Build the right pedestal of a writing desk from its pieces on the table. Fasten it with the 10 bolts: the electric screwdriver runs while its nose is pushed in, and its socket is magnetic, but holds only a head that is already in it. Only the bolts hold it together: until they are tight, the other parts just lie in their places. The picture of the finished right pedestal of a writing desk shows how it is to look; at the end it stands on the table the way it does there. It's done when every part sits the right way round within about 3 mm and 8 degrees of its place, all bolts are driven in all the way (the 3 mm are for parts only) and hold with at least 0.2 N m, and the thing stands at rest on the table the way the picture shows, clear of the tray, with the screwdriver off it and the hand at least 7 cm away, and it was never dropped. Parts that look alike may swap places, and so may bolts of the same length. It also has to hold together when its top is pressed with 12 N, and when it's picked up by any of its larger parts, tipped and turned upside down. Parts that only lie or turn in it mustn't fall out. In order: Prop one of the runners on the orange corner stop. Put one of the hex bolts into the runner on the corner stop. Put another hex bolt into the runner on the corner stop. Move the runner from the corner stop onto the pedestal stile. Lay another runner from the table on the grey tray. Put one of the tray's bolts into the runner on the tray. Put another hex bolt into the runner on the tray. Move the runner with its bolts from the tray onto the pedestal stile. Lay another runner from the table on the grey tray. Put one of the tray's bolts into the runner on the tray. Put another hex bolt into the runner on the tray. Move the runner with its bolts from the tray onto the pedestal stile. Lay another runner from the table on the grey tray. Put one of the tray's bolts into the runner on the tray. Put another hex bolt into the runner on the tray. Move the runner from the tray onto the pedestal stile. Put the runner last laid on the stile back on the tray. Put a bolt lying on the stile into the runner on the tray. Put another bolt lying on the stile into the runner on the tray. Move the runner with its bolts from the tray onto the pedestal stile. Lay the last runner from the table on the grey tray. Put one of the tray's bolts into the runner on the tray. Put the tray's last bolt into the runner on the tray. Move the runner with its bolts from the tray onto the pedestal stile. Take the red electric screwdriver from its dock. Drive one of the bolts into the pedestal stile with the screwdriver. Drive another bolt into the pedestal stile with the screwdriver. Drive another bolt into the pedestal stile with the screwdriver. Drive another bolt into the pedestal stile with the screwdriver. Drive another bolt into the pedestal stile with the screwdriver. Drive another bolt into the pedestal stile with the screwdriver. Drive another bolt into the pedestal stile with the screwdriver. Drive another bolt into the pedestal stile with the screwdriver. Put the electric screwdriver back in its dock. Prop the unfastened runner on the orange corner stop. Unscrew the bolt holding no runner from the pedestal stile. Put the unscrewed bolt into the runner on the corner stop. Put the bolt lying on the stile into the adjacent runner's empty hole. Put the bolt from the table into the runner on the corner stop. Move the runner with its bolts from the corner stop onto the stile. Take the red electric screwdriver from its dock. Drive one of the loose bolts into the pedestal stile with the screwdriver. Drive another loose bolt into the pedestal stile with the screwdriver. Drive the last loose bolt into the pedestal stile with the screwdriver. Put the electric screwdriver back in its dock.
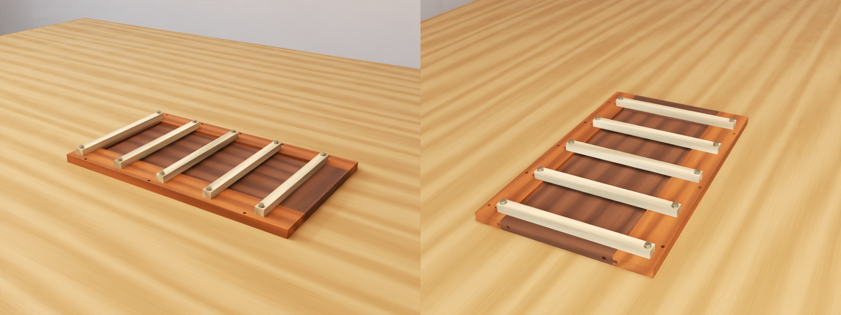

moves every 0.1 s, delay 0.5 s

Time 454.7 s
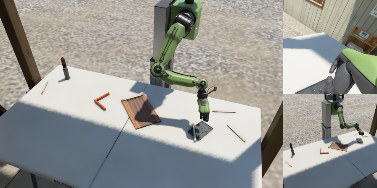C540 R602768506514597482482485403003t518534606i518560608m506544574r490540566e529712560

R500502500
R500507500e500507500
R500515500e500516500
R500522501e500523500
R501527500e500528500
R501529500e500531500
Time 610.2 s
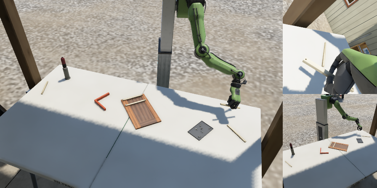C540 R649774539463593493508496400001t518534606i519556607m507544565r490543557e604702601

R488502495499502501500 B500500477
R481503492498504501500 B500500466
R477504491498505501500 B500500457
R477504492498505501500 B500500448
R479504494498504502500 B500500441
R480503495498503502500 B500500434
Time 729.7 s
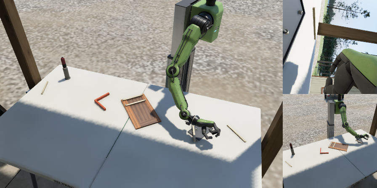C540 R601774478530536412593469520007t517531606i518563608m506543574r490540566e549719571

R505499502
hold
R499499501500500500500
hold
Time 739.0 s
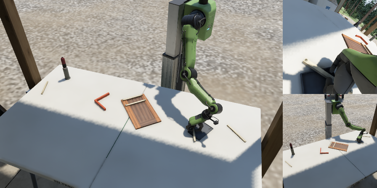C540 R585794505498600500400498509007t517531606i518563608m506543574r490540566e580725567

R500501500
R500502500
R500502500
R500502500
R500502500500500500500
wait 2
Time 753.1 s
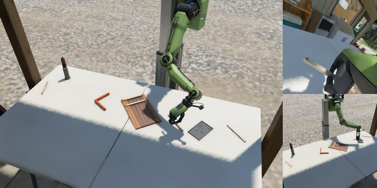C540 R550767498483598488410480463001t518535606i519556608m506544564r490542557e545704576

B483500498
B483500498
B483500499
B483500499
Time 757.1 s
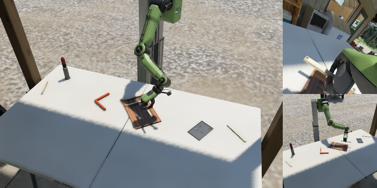C540 R508767529483598488409480464001t518535606i519556608m506544564r490542557e504704608

Rt500504498
hold
hold
hold
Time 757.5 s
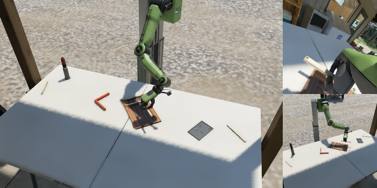C540 R508767529483598488409480464001t518535606i519556608m506544564r490542557e504704607

R499501501500498500500t500503499
R499502502501497501500
R498503503501495501500
R498504503501494501500
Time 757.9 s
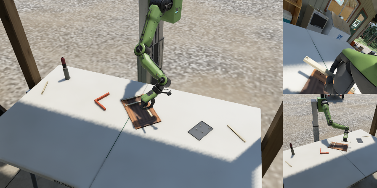C540 R508767529483598488409480464001t518535606i519556608m506544564r490542557e504704607

R497505504502493502500
R497505504502491502500
R496506505502490502500
R496506505502489502500
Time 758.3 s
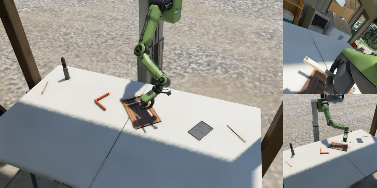C540 R508768530483598488411479460001t518535606i519556608m506544564r490542557e503704608

R497505505502489502500
R497505505502490501500
R497506505502490501500
R497506505501489501500
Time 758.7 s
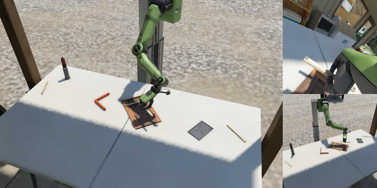C540 R506771532481598489417478448001t518535606i519556608m506544564r490542557e499704611

R497505504501489501500
R497505504502489501500
R498505505502489501500
R497505505502489501500
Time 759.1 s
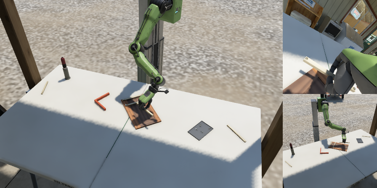C540 R505773534480597488427478435001t518535606i519556608m506544564r490542557e493703614

R497505505502489501500
R498505505501489500500
R498505505501489500500
R498505505502489500500
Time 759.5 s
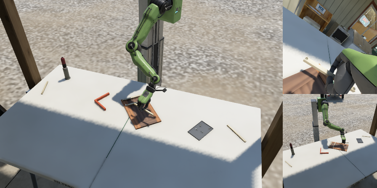C540 R503775535481597487438478424001t518535606i519556608m506544564r490542557e489701615

R498505505502489500500
R498505505502489500500
R498504505502489500500
R498504506502490500500
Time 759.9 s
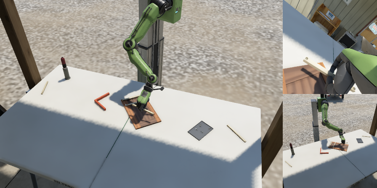C540 R502777537482597486454479414001t518535606i519556608m506544564r490542557e483698618

R497505507502490500500
R497505506502489500500
R497505506502489500500
R497505507502489499500
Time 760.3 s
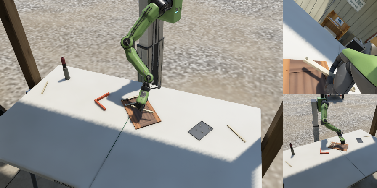C540 R502779539484598486467481407001t518535606i519556608m506544564r490542557e480696619

R497505507502489499500
R498505507502489499500
R497506507502490499500
R497506508502490498500
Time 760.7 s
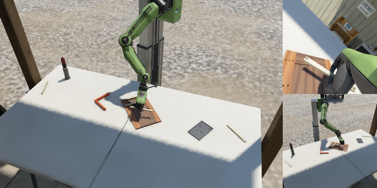C540 R501782542486598487485485402001t518535606i519556608m506544564r490542557e476692620

R496506508502489498500
R496506509502489498500
R497506510502490497500
R496506510502490497500
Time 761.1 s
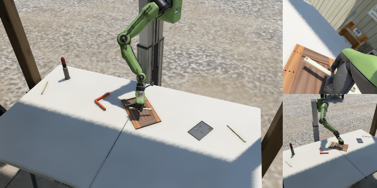C540 R500784545489599488501488401001t518535606i519556608m506544564r490542557e473689621

R496507511502490497500
R496507511502490497500
R496506511501492498500
R497505510501493498500
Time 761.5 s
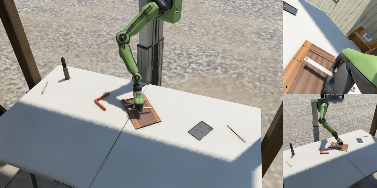C540 R498787549494599491516492402001t518535606i519556608m506544564r490542557e471687622

R498504509501495498500t501504498
R498503507501496499500
hold
hold
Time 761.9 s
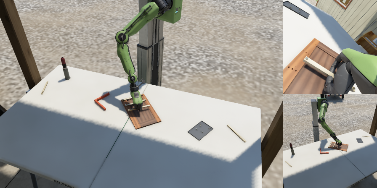C540 R497790553499600493530493405001t518535606i519556608m506544564r490542557e470688624

hold
hold
hold
hold
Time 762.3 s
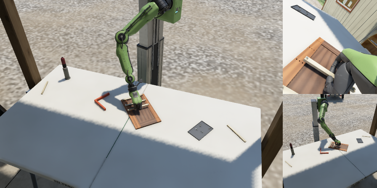C540 R496791556501600494536494407000t518535606i519556608m506544564r490542557e470688625

hold
hold
hold
hold
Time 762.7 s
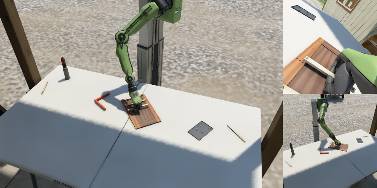C540 R496791556501600494536494407000t518535606i519556608m506544564r490542557e470688625

hold
hold
hold
hold
hold
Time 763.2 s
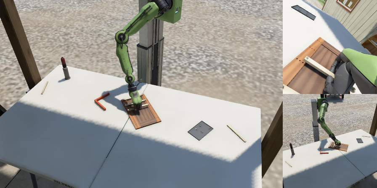C540 R496791556501600494536494407000t518535606i519556608m506544564r490542557e470688625

hold
hold
hold
hold
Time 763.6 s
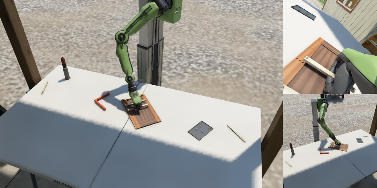C540 R496791556501600494536494407000t518535606i519556608m506544564r490542557e470688625

hold
hold
hold
R501502501500500500500
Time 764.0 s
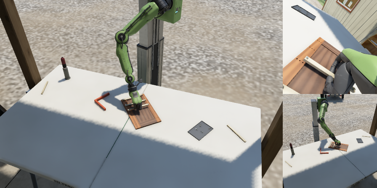C540 R496791556501600494536494407000t518535606i519556608m506544564r490542557e470688625

R503505502
R502505501499500500500
R501504500
R501504500t500503499
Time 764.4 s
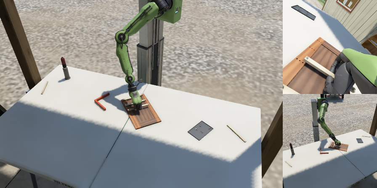C540 R496791556501600494536494407000t518535606i519556608m506544564r490542557e470688625

R501504500
R500503500500500500500
hold
R500500500500500500500
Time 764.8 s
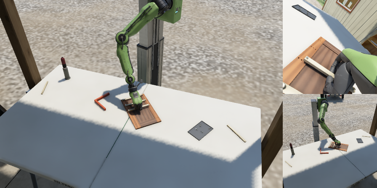C540 R497793557501600493536493407000t518535606i519556608m506544564r490542557e471690626

hold
hold
Rt500503499i501497499
hold
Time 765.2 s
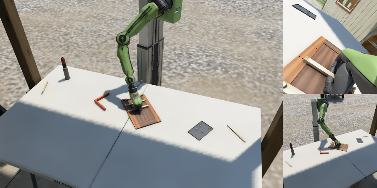C540 R497794557502600492535492407001t518535606i519556608m506544564r490542557e472692627

hold
Rt500503499i500497499
hold
hold
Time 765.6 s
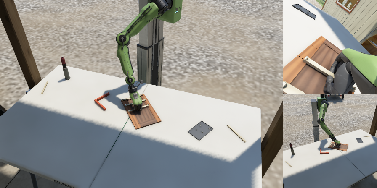C540 R497794557502600492535492407000t518536606i519555607m506544564r490542557e472692627

hold
Ri501497499
hold
hold
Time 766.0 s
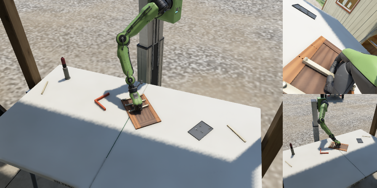C540 R497794557502600492535492407000t518537606i519554607m506544564r490542557e471692627

Rt501504499i500497498
hold
hold
hold
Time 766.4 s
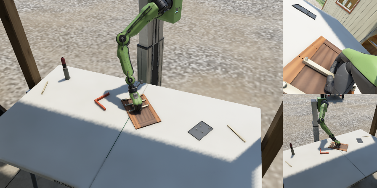C540 R497794557502600492535492407000t518537606i519553608m506544564r490542557e471692627

Ri501496498
hold
R500500500500501500500
R500499500501502500500
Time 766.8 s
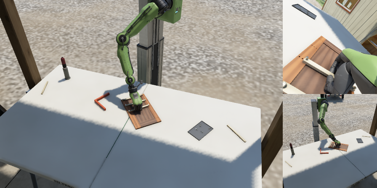C540 R497794557502600492535492407000t518538606i519553607m506544564r490542557e471692627

R500499500501503499500
R499500500501504500500
hold
R501500500500501500500
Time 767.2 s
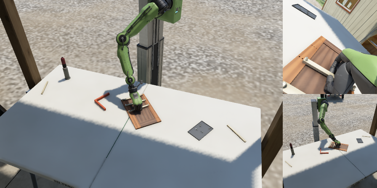C540 R497794557502600492535492407000t518538606i519553607m506544564r490542557e471692627

hold
hold
hold
hold
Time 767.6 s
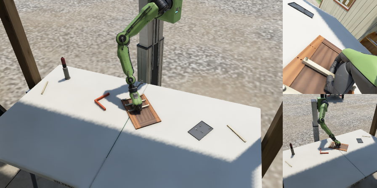C540 R497794557502600493531493405000t518538606i519553607m506544564r490542557e471692627

Rt500504498
hold
hold
hold
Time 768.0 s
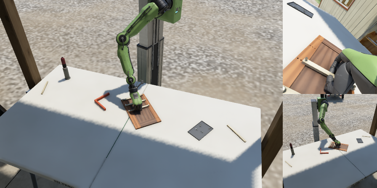C540 R497794556502600493530493405000t518538606i519553607m506544564r490542557e471692627

hold
hold
hold
hold
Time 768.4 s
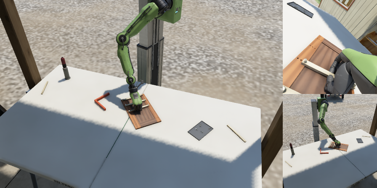C540 R497794556502600493530493405000t517538606i519553607m506544564r490542557e471692627

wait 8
R500499501501502499500
R500499501501503499500
R500499501501504498500
R501499501501504498500
hold
R500500500500501500500
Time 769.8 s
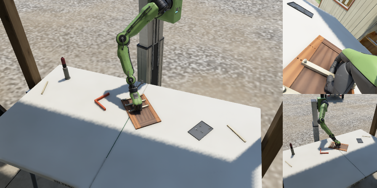C540 R497794557502600493530493405000t517538606i519553607m506544564r490542557e471692627

hold
hold
hold
hold
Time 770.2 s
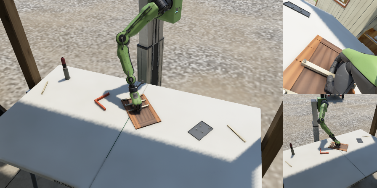C540 R497794557504600495525494403000t517538606i519553607m506544564r490542557e471691627

hold
hold
Rt501503499
hold
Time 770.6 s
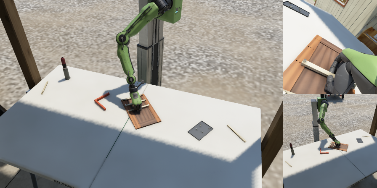C540 R497794557504600495524494403000t517538606i519553607m506544564r490542557e471691627

hold
Rt501504498
hold
Ri500497499
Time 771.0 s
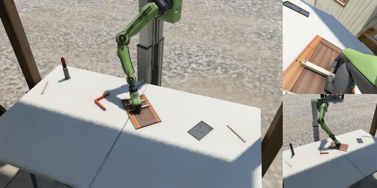C540 R497794557504600495524494403000t517538606i519553607m506544564r490542557e471691627

hold
hold
hold
Ri501496498
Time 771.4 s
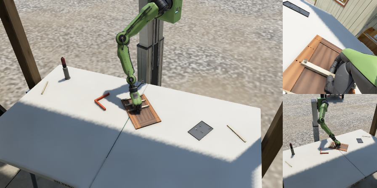C540 R497794557504600495524494403000t518538606i519553607m506544564r490542557e471691627

hold
hold
hold
hold
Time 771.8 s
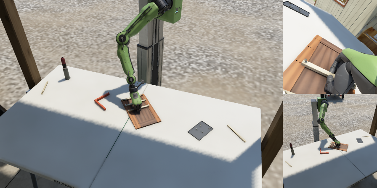C540 R497794557504600495524494403000t518538606i519553608m506544564r490542557e471691627

hold
R500501500
hold
R500501500
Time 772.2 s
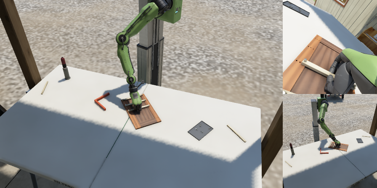C540 R497794557504600495524494403000t518538606i519553608m506544564r490542557e471691627

R500501500
hold
R500502501
R500502501500500500500
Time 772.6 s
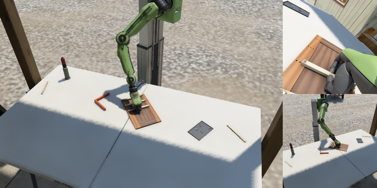C540 R497795557504600495524494403000t518538606i519553608m506544564r490542557e471692627

R500500500
R500499500
hold
hold
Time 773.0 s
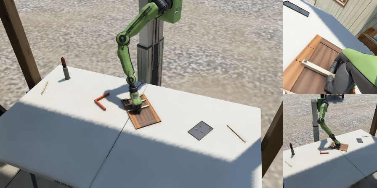C540 R497795557504600494524494403000t518538606i519553608m506544564r490542557e472692627

hold
hold
hold
hold
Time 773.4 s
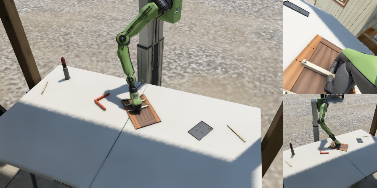C540 R497795557504600494524494403000t518538606i519553608m506544564r490542557e471692627

hold
hold
hold
hold
